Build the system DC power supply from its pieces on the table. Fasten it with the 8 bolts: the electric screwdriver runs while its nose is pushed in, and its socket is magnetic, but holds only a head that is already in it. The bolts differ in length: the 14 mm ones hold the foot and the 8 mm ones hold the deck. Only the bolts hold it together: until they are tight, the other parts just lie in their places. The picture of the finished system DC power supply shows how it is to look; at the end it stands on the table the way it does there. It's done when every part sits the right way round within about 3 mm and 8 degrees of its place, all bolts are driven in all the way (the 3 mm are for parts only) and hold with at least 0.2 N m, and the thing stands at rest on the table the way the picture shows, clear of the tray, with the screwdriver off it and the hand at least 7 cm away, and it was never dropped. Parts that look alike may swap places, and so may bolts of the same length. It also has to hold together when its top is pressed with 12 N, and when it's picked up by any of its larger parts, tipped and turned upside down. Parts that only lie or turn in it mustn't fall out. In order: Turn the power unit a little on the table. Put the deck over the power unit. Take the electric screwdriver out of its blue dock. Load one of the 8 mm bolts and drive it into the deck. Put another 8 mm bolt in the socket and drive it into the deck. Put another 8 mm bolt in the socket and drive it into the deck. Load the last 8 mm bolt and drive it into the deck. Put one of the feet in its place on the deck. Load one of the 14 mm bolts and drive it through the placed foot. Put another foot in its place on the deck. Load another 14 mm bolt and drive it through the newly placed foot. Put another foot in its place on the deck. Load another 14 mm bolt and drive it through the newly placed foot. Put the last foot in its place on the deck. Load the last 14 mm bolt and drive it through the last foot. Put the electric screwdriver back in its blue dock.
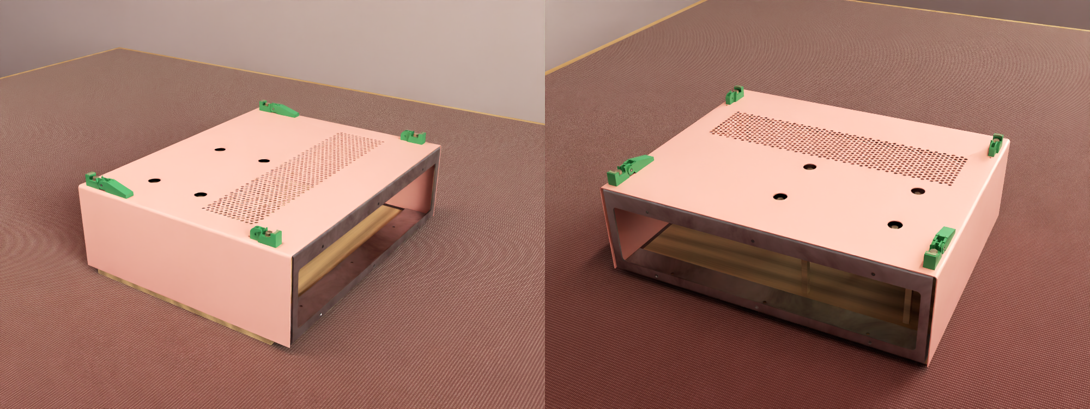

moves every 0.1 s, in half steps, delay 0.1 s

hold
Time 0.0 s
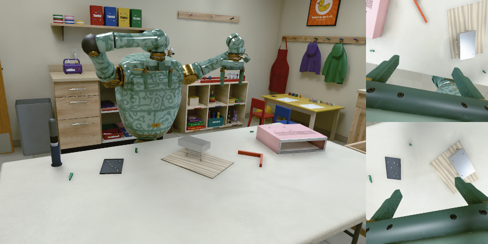C517 R472556569498600500588501548110e400511554 L565557608498600501412499452110e579521677

L498500501
hold
R498498501
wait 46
R500500500500502500500 L499500498500504500500
R497502500500510500500 L495506496500510500500
R493506497500522500500 L487516489500522500500
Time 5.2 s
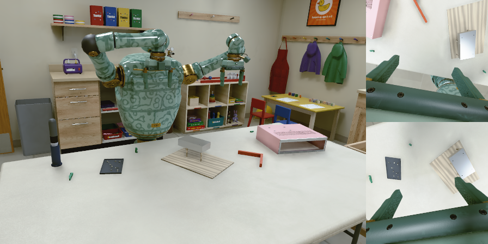C517 R471556569498600500589501546110e400511554 L565557608498600501411499453110e579521676

R488510494500538500500 L477528482500540500500
R486512491500552500500 L468540474500556500500
R482516489500564500500 L462548471500566500500
R478520486500570500500 L458552469498572501500
R478520486500572500500 L458556469498574501500
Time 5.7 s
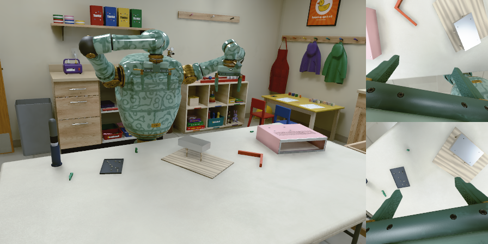C517 R468560566499600501600501504110e395514553 L558567602499600502400499498110e581527667

R478518486500572500500 L458556469500574500500
R477518489500572500500 L459556468500574500500
R477520489500572500500 L459556468498574501500
R479520488498572501500 L459556471498574501500
R479520488498572501500 L462556471497574500500
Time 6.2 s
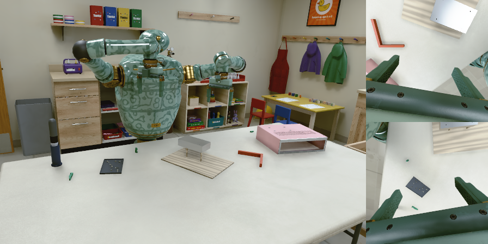C517 R462565561500600502581501441110e389519551 L547582593500600503421498562110e581538654

R478518486500572500500 L462554471498574501500
R477518485500572500500 L460552469500574500500
R477518485500572500500 L458554466500574500500
R477518485500572500500 L459556468498574501500
R478518486500572500500 L460556469498574501500
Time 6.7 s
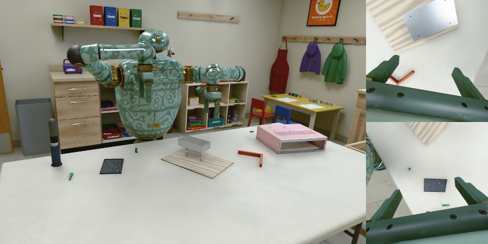C517 R456571557501600501526501404110e383524550 L536597584502600502479498598110e578551641

R479518488500572500500 L462556471497572500500
R479518488500572500500 L459556471497572500500
R479520488500572500500e480512502 L460554469500568500500
R481520487498572501500 L467546475500560500500
R482516486498572501500 L475536483497544500500
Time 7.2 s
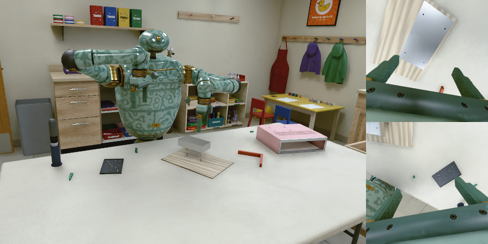C517 R450576553502600500461501408110e377528550 L525612576502600501543498590110e571566631

R482516489500572500500 L486524491497526500500
R480518490500572500500 L493514497500514500500
R477520489500572500500 L497506500
R476518488500572500500
R477518489500572500500
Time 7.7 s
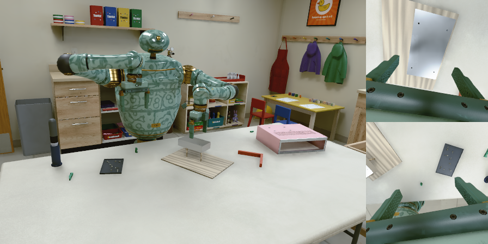C517 R444581550502600499412501452110e371534550 L522617574502600501559498581110e569569629

R480518490500572500500
R480518490500572500500
R477516489498572501500
R476518490498572501500
R476520490500572500500
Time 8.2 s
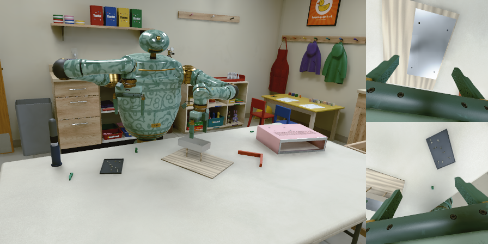C517 R438586548501600498402502517110e366539552 L522617574502600501559498581110e569569629

R476520490500572500500
R475518489500572500500e478512511
R473520490500572500500 Le498508501
R473520493500572500500
R473520497500572500500
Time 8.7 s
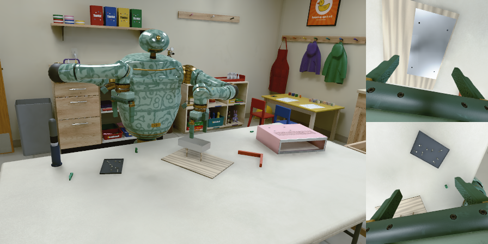C517 R431592545500600498434502575110e359545554 L522617574502600500559498581110e569571630

R474518499500568500500
R476518500501562502500
R480514500500550500500
R487508499500534500500
R493504500500520500500
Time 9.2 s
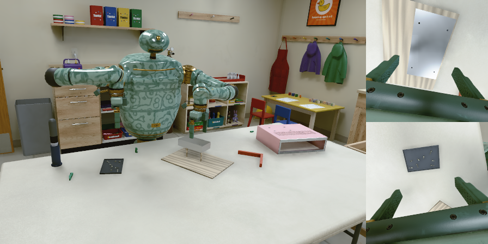C517 R426596545500600498483502599110e354548558 L522617574502600501559498581110e569570629

R498502501500510500500
hold
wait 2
R498498501
hold
hold
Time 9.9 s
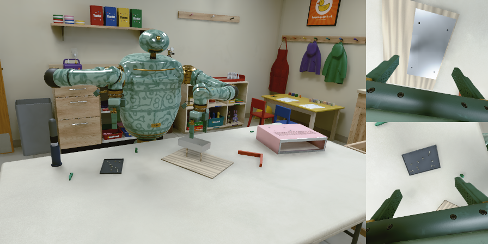C517 R425597545499600498490502599110e354549558 L522617574502600501559498581110e569570629

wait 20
L500506500
L499516498
L499528498
L498538497497498500490
L500544497
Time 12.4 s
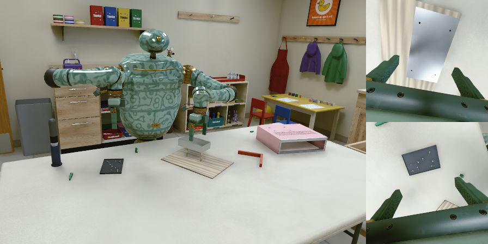C517 R425597545499600498490502599110e354549558 L522622573502600500558499581100e568574630

L502544499500500500495
L500544500
L500542500
L501532502
L500518503
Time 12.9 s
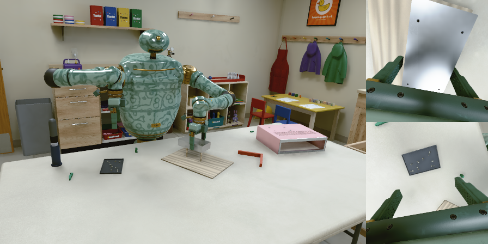C517 R425597545499600498490502599110e354549558 L522633573502600500558498581095e566582631

L498508501
hold
L500500500
L501500502499500498489
hold
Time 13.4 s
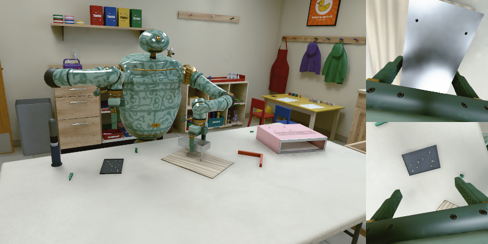C517 R425597545499600498490502599110e354549558 L522635573503600500558498581086e566583632

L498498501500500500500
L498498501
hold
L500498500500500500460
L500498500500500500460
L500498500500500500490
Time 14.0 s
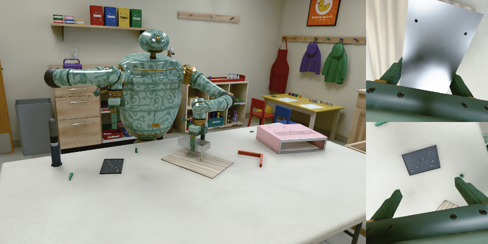C517 R425597545499600498490502599110e354549558 L522635573503600500558498581081e566583632

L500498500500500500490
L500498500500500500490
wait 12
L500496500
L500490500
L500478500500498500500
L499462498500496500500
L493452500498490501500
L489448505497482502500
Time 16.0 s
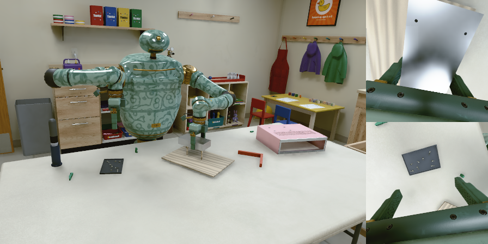C517 R425597545499600498490502599110e354549558 L522629573503600500555499583082e567578630

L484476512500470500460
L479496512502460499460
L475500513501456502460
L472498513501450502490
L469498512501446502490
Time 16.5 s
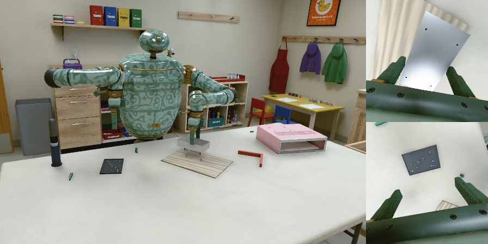C517 R425597545499600498490502599110e354549558 L518626576503600500526499596087e567574629

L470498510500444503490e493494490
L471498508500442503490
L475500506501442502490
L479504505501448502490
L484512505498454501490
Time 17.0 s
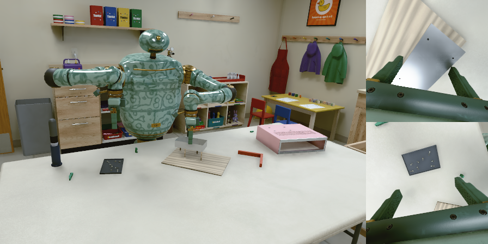C517 R425597545499600498490502599110e354549558 L511626578502600501489499599098e565571626

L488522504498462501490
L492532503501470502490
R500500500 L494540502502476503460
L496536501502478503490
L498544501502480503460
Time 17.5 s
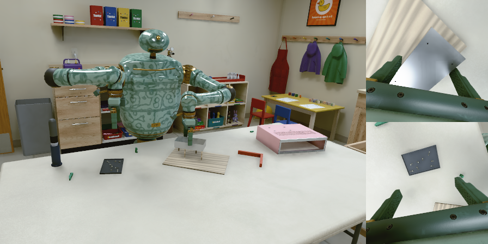C517 R425596546499600498490502599110e354548558 L510628578503600500480501598100e564572625

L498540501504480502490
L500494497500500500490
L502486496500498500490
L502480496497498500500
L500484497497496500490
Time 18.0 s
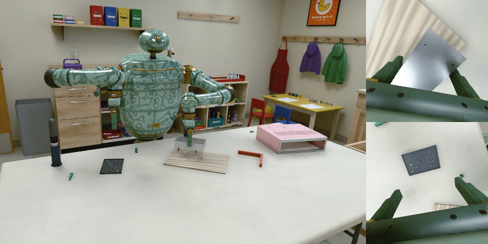C517 R425597545499600498490502599110e354549558 L510628577503600500482501598093e565572625

R498498504 L500494503499494498490
L500490503499494498490
L500492503498496501490
L500492503498496501490
L498492501497496500490
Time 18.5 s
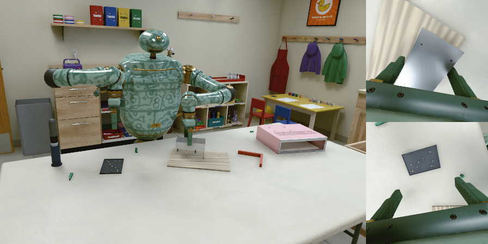C517 R425597545499600498490502599110e354549558 L510628577502600500481500598089e565572625

L498492501499496498490
hold
hold
hold
hold
